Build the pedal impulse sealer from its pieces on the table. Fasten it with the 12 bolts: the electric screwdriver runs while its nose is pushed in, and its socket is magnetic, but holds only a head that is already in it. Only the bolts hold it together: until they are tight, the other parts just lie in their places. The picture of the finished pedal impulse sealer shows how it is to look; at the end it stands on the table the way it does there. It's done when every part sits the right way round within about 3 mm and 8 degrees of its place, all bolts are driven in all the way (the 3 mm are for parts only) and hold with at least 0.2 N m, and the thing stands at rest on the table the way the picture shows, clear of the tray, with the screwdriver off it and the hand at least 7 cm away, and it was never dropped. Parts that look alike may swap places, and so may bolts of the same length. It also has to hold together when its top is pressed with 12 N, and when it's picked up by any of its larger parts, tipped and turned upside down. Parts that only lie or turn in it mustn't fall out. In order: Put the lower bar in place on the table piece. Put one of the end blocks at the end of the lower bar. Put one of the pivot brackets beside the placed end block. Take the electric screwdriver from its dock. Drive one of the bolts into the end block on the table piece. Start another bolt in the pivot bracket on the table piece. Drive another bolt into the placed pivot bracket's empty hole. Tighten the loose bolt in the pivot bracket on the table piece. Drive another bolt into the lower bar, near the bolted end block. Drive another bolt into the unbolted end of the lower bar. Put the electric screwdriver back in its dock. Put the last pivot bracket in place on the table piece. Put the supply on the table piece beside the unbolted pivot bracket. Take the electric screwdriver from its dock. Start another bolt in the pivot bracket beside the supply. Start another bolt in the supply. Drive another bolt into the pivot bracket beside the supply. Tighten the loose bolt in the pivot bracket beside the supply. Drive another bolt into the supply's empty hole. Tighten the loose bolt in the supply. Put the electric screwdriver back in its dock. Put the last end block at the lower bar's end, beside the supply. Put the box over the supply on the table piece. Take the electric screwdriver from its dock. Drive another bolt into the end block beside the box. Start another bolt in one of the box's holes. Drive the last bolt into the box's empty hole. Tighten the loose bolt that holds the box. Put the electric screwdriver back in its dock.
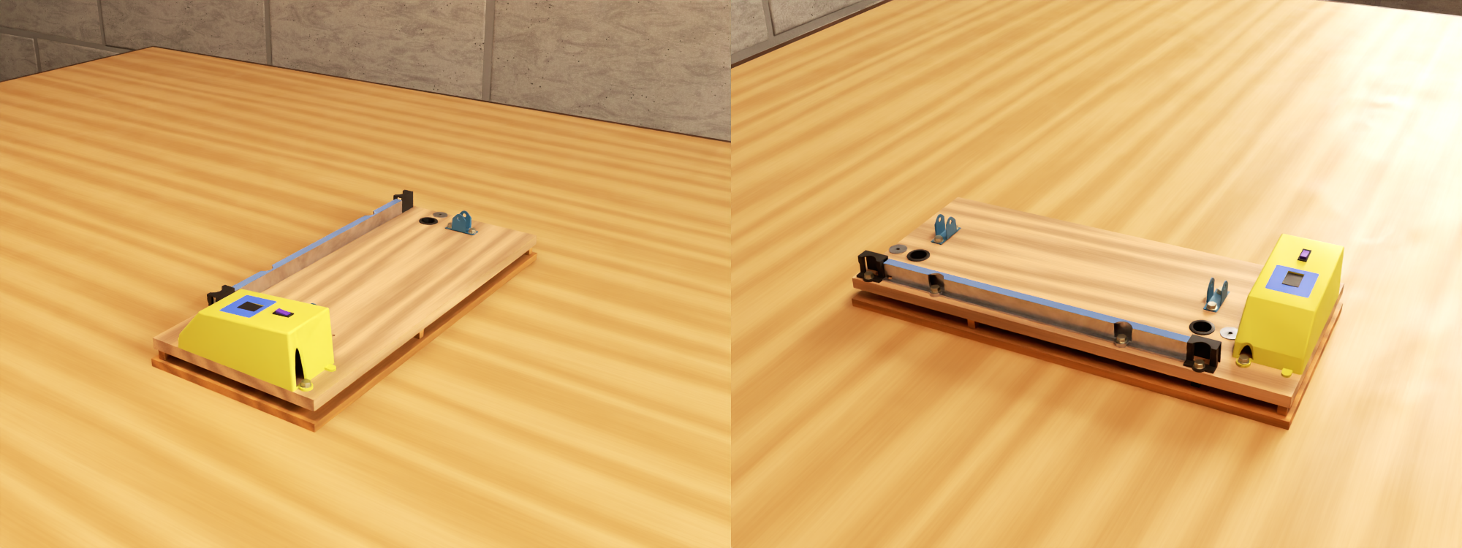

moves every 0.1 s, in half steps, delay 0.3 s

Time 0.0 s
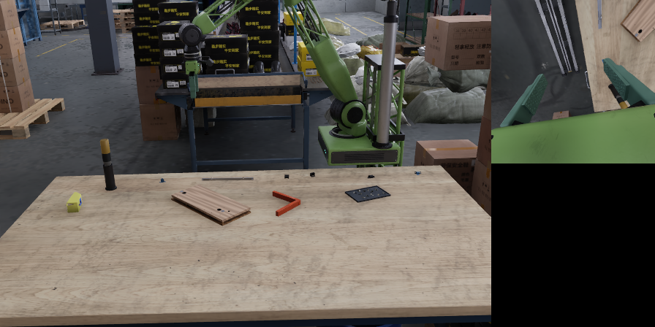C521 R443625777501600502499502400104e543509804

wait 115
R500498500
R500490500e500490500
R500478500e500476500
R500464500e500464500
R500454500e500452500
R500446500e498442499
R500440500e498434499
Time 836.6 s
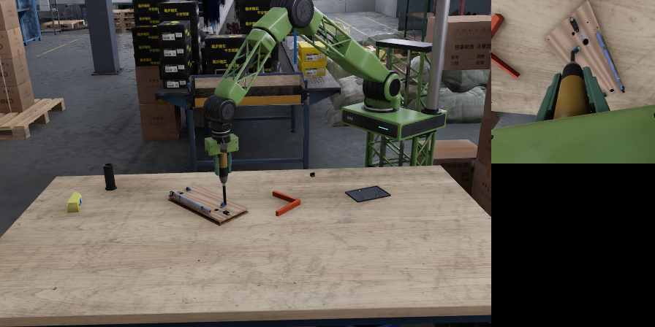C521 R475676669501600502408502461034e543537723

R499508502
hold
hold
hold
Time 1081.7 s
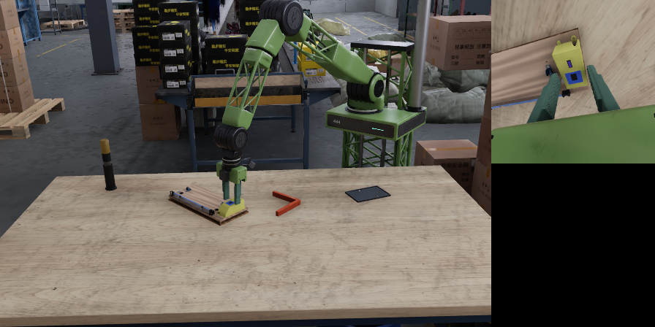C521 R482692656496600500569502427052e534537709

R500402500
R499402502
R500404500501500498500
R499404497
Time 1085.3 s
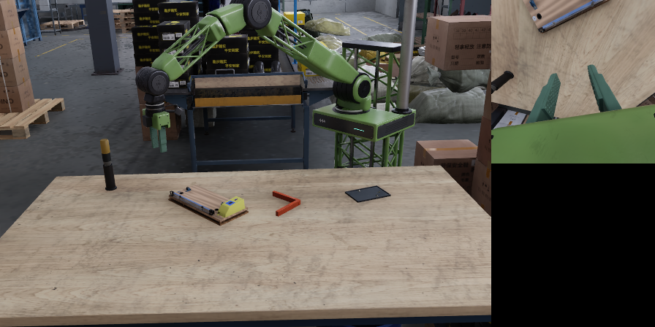C521 R406649673500600502555502416050e489537737

B529481453
B521488467
R504498498 B511495483
hold
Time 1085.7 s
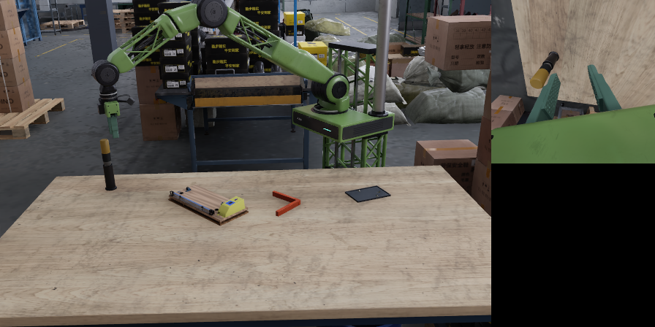C521 R361649718501600502538502407050e455537763

hold
hold
hold
hold
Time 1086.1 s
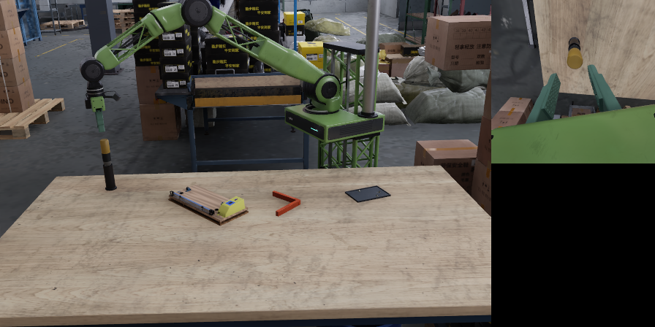C521 R352649729501600502534502406050e451537767

hold
hold
hold
hold
hold
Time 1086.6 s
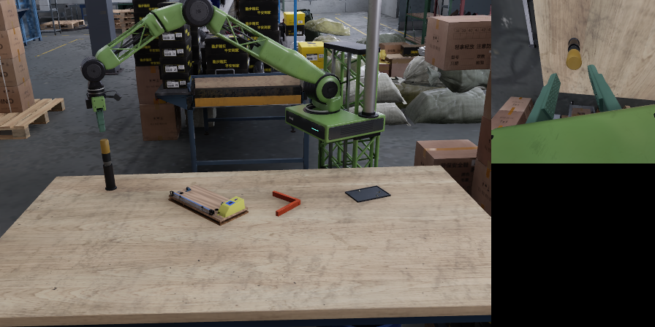C521 R352649729500600502534502406050e451537767

hold
R500508500
R501522498
R502534497
R503534495
R502524497
hold
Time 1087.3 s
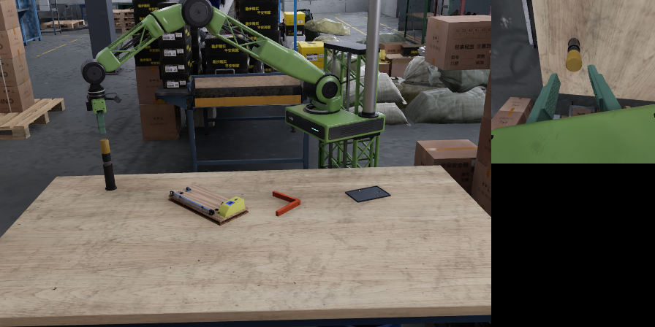C521 R352653729501600502534502406050e450539766

hold
hold
hold
hold
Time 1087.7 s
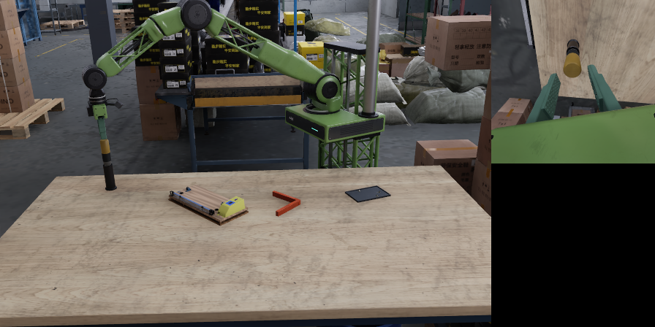C521 R352656728500600502534502406050e449540765

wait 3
R500502500500500500494
R500510500
R500520500
R502536501
R502548501
R502554501
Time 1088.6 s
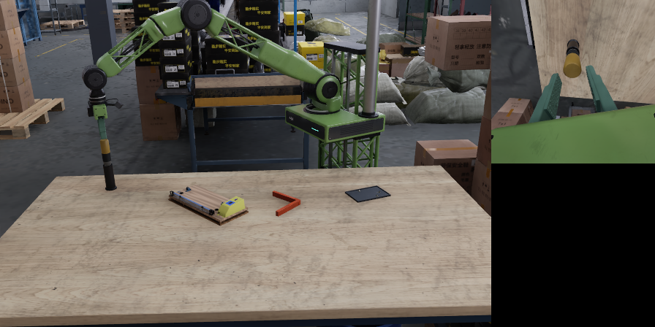C521 R353658728500600502534502406044e449541765

R500554500
R499548502
R501546503
R501538503
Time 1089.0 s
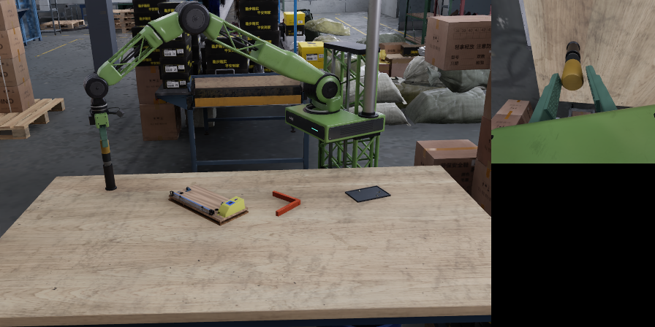C521 R353668729501600502534502406044e446546764

R500530500
R498524499
R498520499
hold
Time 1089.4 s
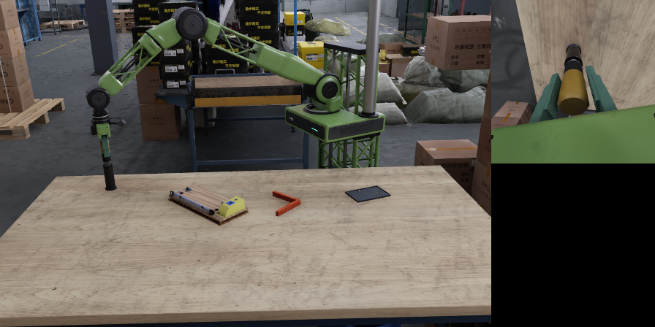C521 R353677729501600502534502406044e443550763

hold
hold
hold
hold
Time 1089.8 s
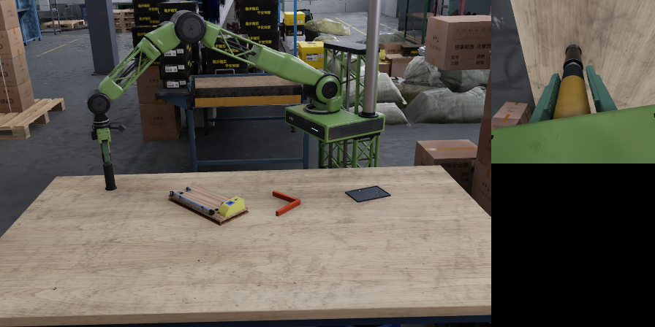C521 R353681729500600502534502406044e443552763

R500500500500500500480
hold
hold
hold
hold
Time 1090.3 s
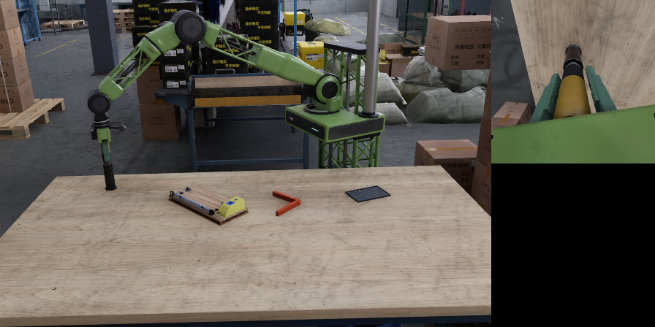C521 R353681729500600502534502406034e443552763

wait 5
R500492500
R500476500
R502450501
R502424501
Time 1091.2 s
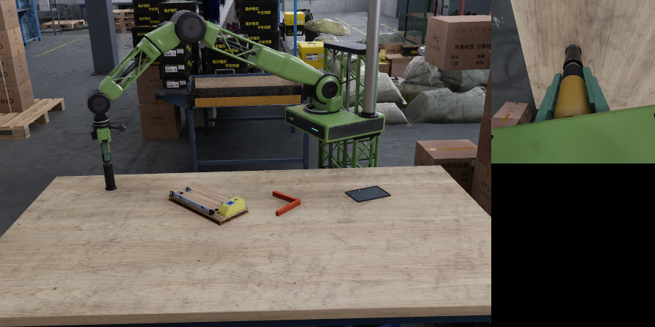C521 R353680729501600502534502406034e443552763

R503408502
R502400501
R502408489
R503422471
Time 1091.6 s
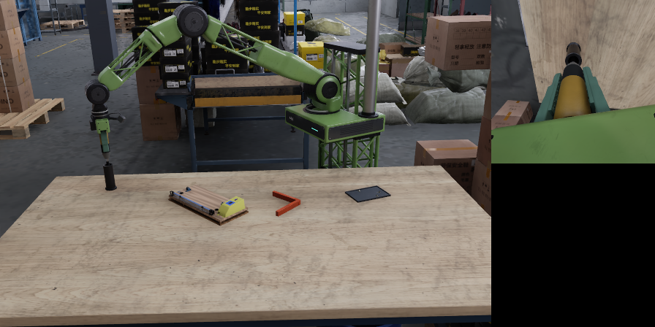C521 R353663729500600502534502406034e447543765

R504446455
R505474443
R503496446
R500500457
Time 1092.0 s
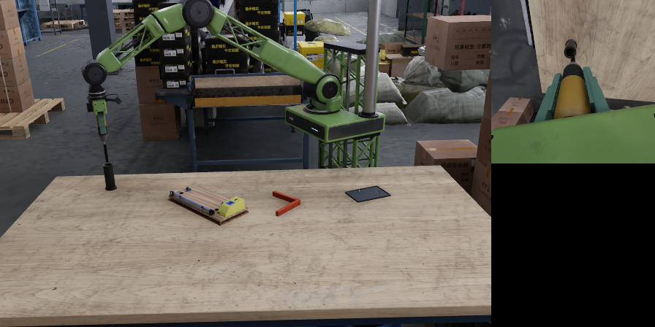C521 R354649723500600502534502406034e452537763

R501498474
hold
hold
R500498500
